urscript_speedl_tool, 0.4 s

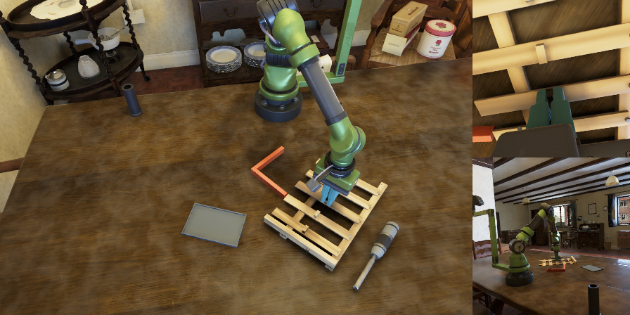R 216 716 490, -1 100 1, 76 1 -65, 7. Camera 1508, -3 74 67, 100 4 0

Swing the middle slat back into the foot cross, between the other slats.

speedl(in_tool([0.000, 0.000, 0.009, -0.01, 0.00, 0.00]), a=5)
rq_move(255)
